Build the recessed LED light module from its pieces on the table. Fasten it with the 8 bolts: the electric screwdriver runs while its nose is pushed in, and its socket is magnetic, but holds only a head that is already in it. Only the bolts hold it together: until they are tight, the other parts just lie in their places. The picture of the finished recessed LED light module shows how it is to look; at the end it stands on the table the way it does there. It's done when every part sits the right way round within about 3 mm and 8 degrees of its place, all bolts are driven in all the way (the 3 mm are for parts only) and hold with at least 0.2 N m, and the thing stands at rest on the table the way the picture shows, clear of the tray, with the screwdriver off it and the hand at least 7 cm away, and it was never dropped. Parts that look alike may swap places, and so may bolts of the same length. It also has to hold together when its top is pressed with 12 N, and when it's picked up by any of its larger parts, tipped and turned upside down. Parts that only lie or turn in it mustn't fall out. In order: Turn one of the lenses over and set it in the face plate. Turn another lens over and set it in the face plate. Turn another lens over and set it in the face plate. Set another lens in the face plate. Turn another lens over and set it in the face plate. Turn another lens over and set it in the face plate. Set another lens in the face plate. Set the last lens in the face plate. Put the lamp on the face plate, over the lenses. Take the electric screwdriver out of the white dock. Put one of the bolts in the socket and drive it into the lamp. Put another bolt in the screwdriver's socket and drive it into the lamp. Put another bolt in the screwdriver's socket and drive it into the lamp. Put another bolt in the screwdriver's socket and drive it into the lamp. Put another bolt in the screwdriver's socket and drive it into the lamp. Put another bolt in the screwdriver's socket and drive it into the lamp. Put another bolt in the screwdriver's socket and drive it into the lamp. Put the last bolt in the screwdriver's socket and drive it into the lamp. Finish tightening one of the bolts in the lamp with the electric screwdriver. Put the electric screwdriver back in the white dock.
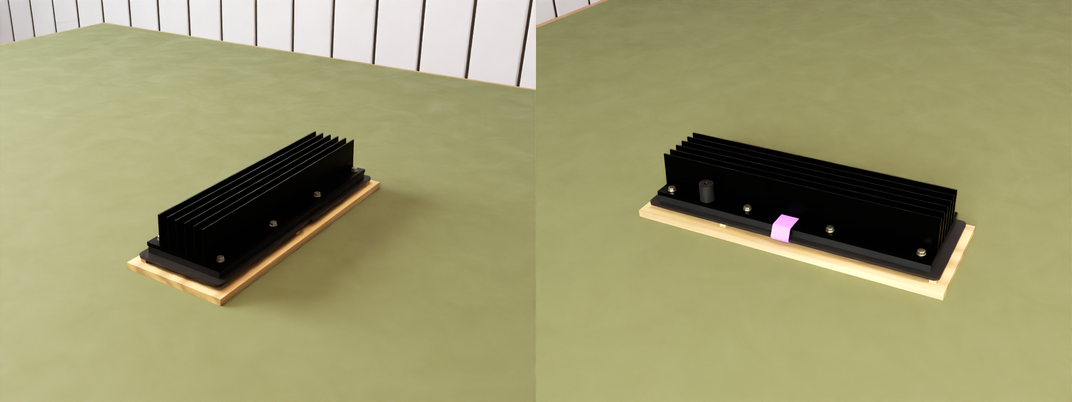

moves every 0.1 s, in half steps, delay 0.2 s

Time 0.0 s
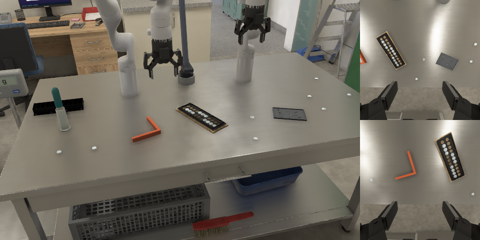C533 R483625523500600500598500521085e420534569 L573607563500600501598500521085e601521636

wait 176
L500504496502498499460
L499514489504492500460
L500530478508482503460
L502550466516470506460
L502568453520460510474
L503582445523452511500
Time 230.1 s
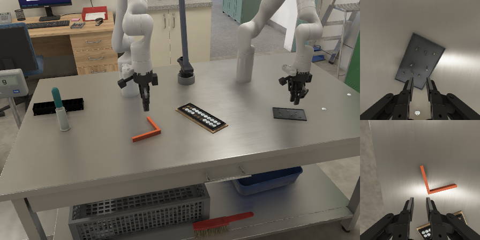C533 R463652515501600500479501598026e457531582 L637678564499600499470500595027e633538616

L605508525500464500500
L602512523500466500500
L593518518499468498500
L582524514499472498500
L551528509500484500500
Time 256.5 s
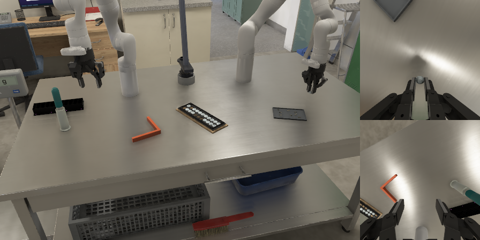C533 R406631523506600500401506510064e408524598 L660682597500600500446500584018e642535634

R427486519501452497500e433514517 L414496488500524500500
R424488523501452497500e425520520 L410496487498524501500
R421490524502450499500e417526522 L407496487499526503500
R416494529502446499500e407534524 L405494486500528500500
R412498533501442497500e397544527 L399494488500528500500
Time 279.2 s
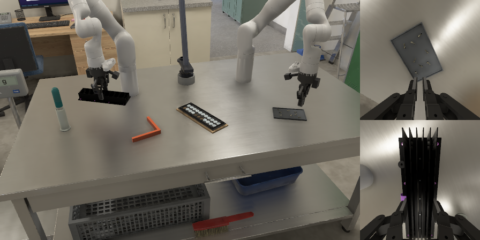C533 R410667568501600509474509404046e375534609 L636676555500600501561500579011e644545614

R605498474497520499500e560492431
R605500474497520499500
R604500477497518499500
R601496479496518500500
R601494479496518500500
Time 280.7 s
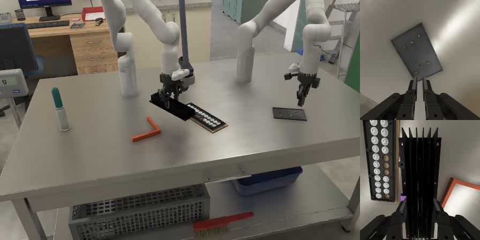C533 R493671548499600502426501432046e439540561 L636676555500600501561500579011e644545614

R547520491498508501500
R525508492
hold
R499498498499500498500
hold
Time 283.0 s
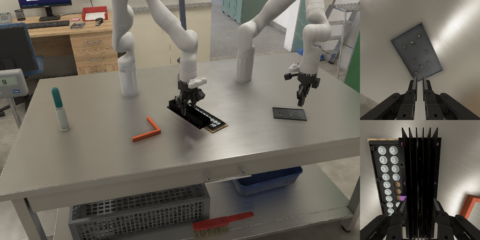C533 R506677545500600501421500439046e449545557 L636676555499600501561500579011e644545614

R525498519
R535498528
R542498533
R546500536
R542504533
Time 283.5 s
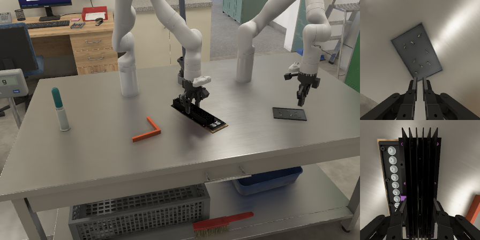C533 R513677551499600501421500439046e455546558 L636676555499600501561500579011e644545614

R536512529
R526518521
R511518510
R503512501
R500504500500502500500
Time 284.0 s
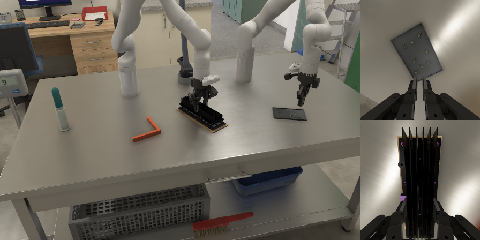C533 R521681557499600501421500439046e463548560 L636676555499600501561500579011e644545614

hold
hold
hold
Re516484530
hold
hold
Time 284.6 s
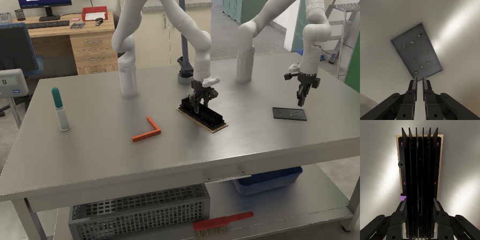C533 R521682557499600501420500440046e466548562 L636676555499600501561500579011e644545614

hold
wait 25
R500500500
R500502500
R500504500500498500500
R501504502
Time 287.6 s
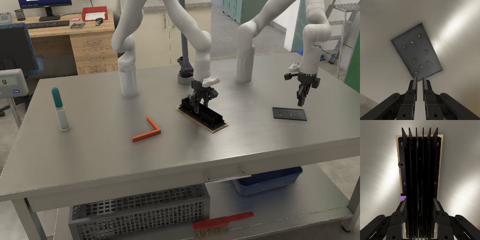C533 R521682557499600501420500440046e467547563 L636676555499600501561500579011e644545614

hold
R500502500
R497500499
R496500502
R496500500
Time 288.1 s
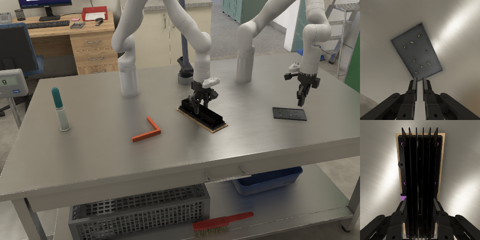C533 R521683557499600501421500439046e467547563 L636676555499600501561500579011e644545614

R498498496
R500498496
R503500496
hold
R505500502
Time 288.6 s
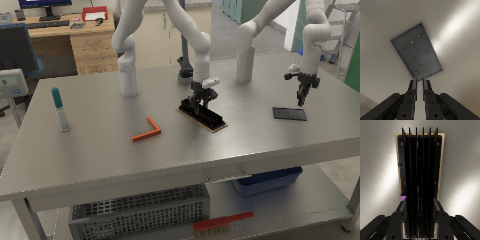C533 R521684557499600501421500439046e467547563 L636676555499600501561500579011e644545614

hold
R504500505
R502500504
R500500504
R496500502
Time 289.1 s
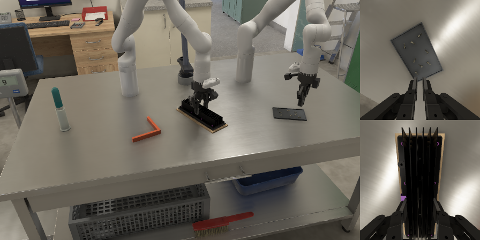C533 R521684557499600501421500439046e468547563 L636676555499600501561500579011e644545614

hold
R497500499
R498500496
hold
R500500496
R503500496
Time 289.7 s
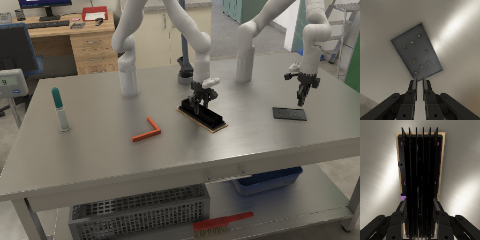C533 R521684557499600501421500439046e467547563 L636676555499600501561500579011e644545614

hold
R502500499
R503500501
R501500502
R499500503
hold
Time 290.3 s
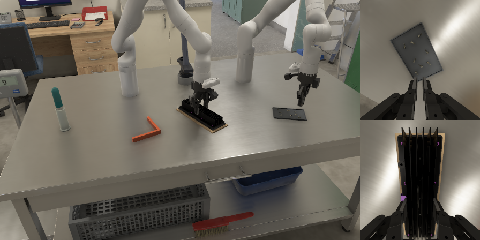C533 R521684557499600501421500439046e468547563 L636676555499600501561500579011e644545614

R498500501
hold
R500500500
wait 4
Re549472574
hold
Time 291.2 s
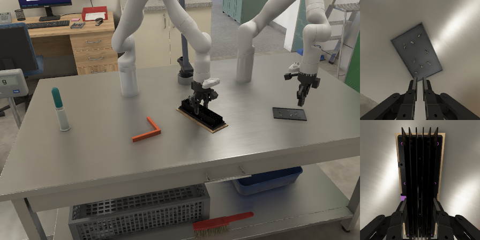C533 R521684557499600501421500439046e468547563 L636676555499600501561500579011e644545614

hold
hold
hold
hold
hold
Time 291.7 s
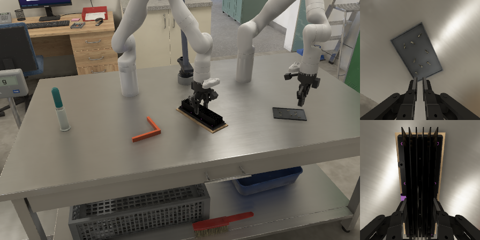C533 R521684557499600501421500439046e473544572 L636676555499600501561500579011e644545614

hold
hold
hold
hold
hold
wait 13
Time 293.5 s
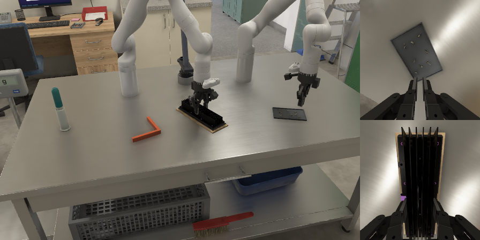C533 R521684557499600501421500439046e474544572 L636676555499600501561500579011e644545614

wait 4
R500504500499500498515
R500504500499500498512
hold
hold
R500498500
R500488500
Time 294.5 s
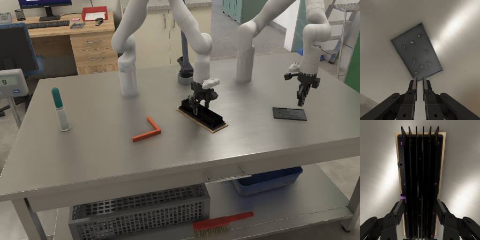C533 R521684557500600501421500439057e474544572 L636676555499600501561500579011e644545614

R500476500
R501462497
R499454498
R499456498
R500468500
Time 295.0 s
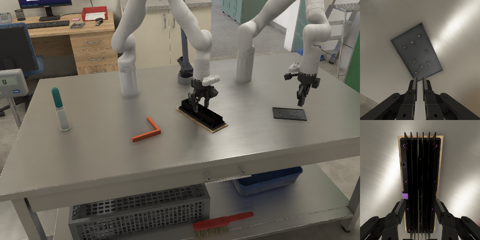C533 R521679557500600501421500439058e470540575 L636676555499600501561500579011e644545614

hold
R501496502
hold
hold
Re511498515
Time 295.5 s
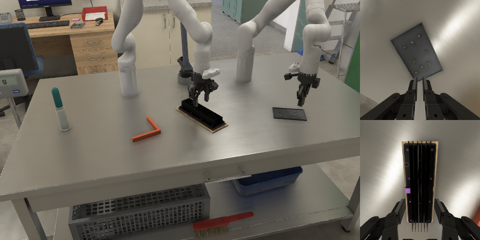C533 R521673557500600501421500439058e468538576 L636676555499600501561500579011e644545614

hold
hold
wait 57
R499500498500500500497
R489496496500500500507
R476494491
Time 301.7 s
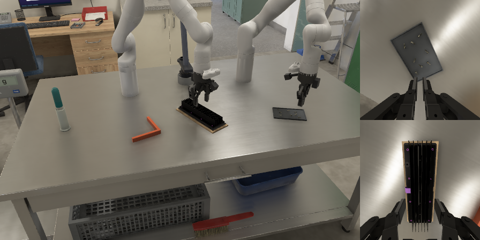C533 R521673557500600501421500439058e469538578 L636676555499600501561500579011e644545614

R454486487500498500500
R433482481500496500500
R415476474500496500500
R407474471500496500500
R405472468500496500500
